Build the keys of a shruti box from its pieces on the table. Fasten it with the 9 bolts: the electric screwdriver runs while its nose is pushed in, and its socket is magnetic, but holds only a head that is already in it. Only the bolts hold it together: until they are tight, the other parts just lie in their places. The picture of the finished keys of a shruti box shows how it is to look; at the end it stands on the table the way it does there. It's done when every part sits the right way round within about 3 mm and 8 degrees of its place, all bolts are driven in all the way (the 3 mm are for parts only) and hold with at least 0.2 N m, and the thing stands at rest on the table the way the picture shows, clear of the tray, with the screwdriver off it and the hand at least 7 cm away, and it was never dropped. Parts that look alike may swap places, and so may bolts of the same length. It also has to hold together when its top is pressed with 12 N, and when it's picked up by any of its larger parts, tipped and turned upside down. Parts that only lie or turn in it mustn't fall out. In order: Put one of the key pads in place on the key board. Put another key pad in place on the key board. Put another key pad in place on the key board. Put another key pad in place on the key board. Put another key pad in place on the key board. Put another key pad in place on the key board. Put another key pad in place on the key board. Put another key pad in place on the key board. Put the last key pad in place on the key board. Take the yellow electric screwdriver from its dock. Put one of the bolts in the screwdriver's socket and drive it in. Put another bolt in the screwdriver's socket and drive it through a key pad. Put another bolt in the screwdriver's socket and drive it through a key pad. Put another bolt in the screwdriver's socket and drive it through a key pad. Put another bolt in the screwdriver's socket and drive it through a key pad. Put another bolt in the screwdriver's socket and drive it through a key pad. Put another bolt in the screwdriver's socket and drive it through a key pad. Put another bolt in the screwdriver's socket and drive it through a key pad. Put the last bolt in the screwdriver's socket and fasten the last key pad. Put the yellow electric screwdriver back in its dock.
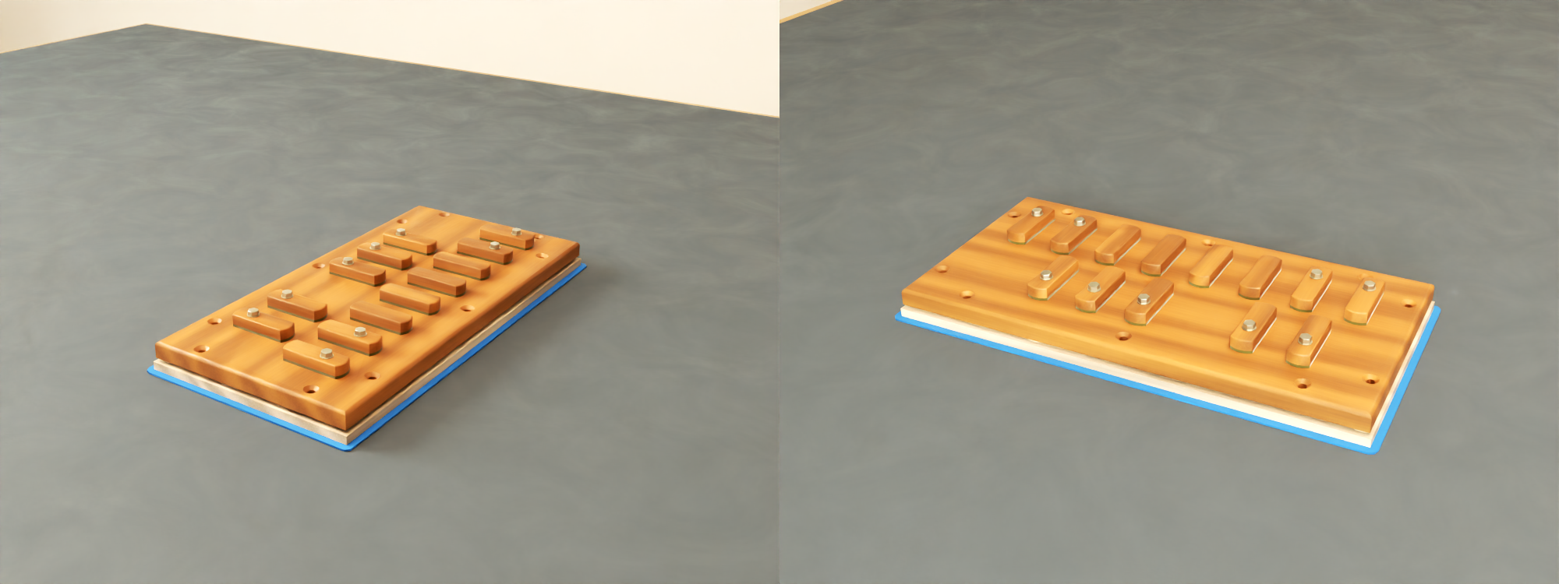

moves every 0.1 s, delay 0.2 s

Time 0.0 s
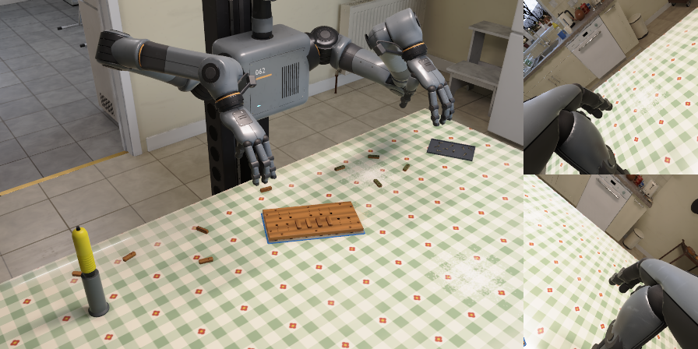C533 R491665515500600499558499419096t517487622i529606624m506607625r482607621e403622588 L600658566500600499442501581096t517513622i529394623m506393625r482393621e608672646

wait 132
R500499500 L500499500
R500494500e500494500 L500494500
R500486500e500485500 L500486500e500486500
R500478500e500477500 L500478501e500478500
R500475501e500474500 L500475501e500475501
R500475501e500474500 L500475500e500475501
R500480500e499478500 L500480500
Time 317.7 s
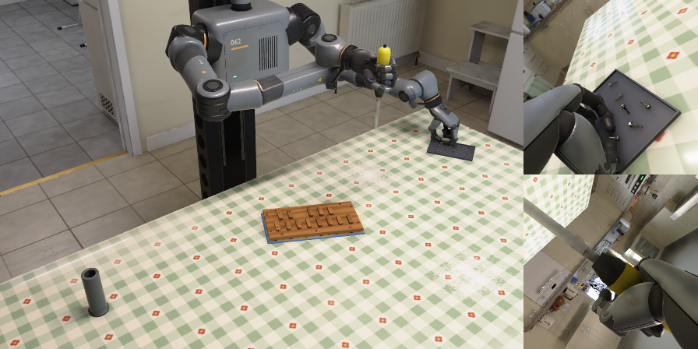C533 R577639565517505402598503518000t538557605i524536571m506536570r488532565e465653576 L653737661501600498418502557000t517465607i525442609m506456575r487460566e569696736

Lt501493497i500507497r500500497
Lm500500497
Lt500495498i500504498m500500497r500500497
Lm500500497r500500497
Lt500499501i500501500m500500497
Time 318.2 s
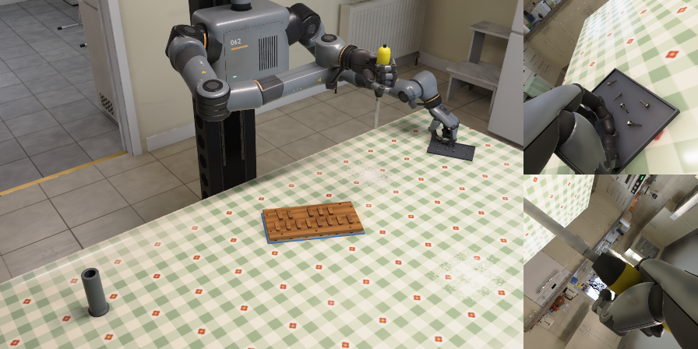C533 R577639565517505402598503518000t538557605i524536571m506536570r488532565e465653576 L652738661501600499418501557000t518460605i525447607m506456571r487460564e569696736

Lt500500501m500500497r500499497
Lr500499499
hold
L501500500t500499501m500500501
L501498500r500500501
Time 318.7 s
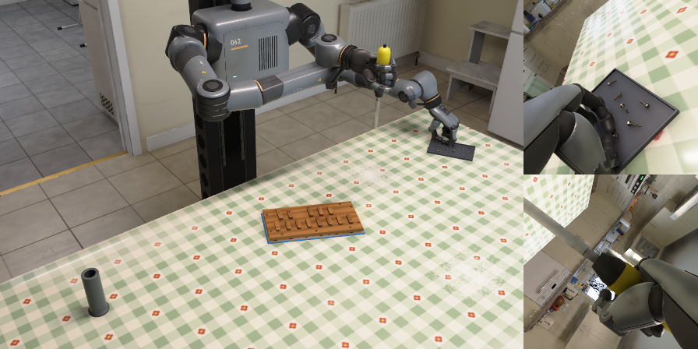C533 R577639565517505402598503518000t538557605i524536571m506536570r488532565e465653576 L652738661501600498418501557000t518460605i525447607m506456567r487459560e569696736

L500495500
L500493500i500502499
L499491500
L499489500
L500489500
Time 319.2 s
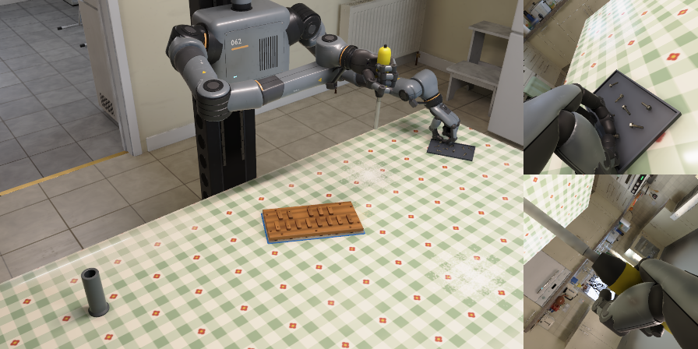C533 R577639565517505402598503518000t538557605i524536571m506536570r488532565e465653576 L653736661501600499418501557000t518460606i525447608m506456568r487459561e569696736

L500490500t501498499
L499493500
hold
Lt500499500
Li500503499
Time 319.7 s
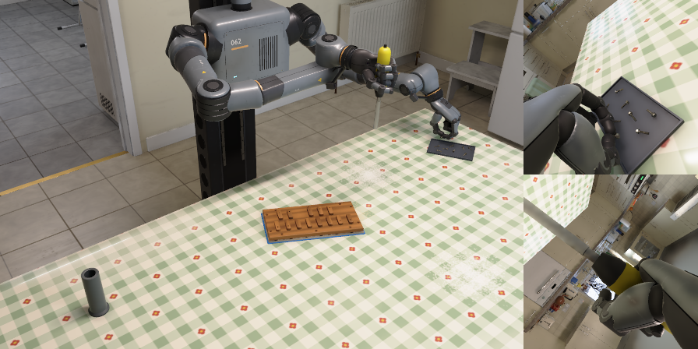C533 R577639565517505402598503518000t538557605i524536571m506536570r488532565e465653576 L652731660501600498418501557000t518459606i525447608m506456568r487459561e570695737

hold
L500500500
Lt501498500
hold
hold
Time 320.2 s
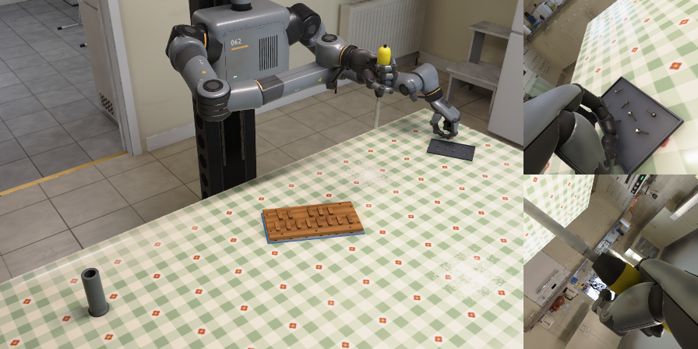C533 R577639565517505402598503518000t538557605i524536571m506536570r488532565e465653576 L653731660501600498418501557000t518459606i524447608m506456568r487459561e570695737

Li500503498
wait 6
Rr499511487
hold
hold
Rr499511488
hold
hold
Li500504498
hold
hold
hold
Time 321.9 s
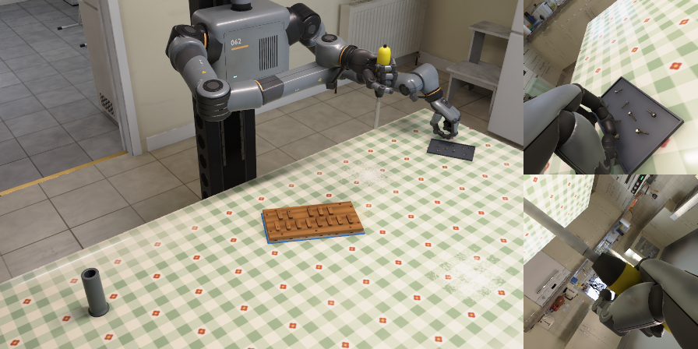C533 R577639565517505402598503518000t538557605i524536571m506536570r488532564e465653576 L653731660501600498418501557000t518459607i524447608m506456568r487459561e570695737

hold
hold
hold
hold
hold
hold
hold
hold
hold
hold
hold
hold
hold
Rr499512489
hold
hold
hold
hold
hold
hold
hold
Rr499511488
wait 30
L497492497
L492481492
L486470487
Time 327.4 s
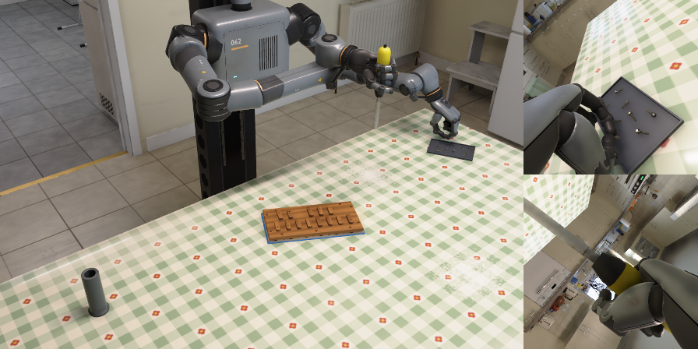C533 R577639565517505402598503518000t538557605i524536571m506536570r488532565e465653576 L652731660501600499418501557000t518459607i524448609m506456568r487459561e570695737

L482463483499500502500
L479463478497500506500
L476468474496501510500
L474474471494502515500
L472481469491502521500
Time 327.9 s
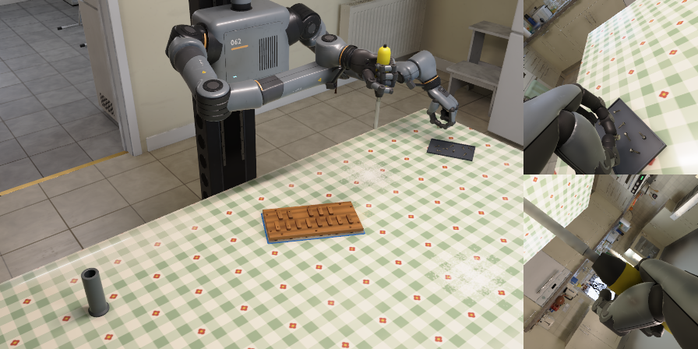C533 R577639565517505402598503518000t538557605i524536571m506536570r488532565e465653576 L643714651495600495418499557000t518459607i524448609m506456568r487459561e575694733

L471489467489502525500
L470495464489503527500
L470499464489503528500
L470502465489502529500i500503497
L470503465489502529500
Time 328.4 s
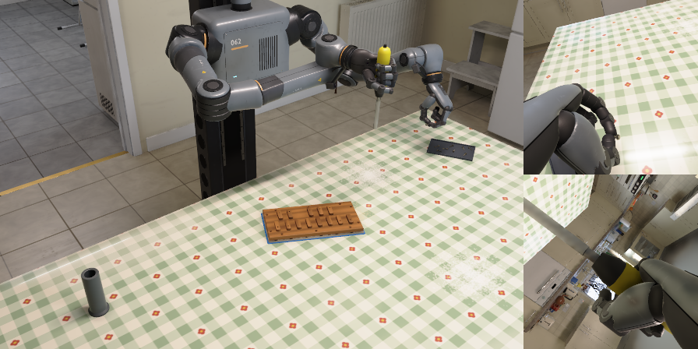C533 R577639565517505402598503518000t538557605i524536571m506536570r488532565e465653576 L626707632455587480426476563000t518459607i524448609m506456568r487459561e578697718

L470503465489502529500
L469503465489502529500
L467503465489502528500
L467504464490502528500
L467504464491503529500
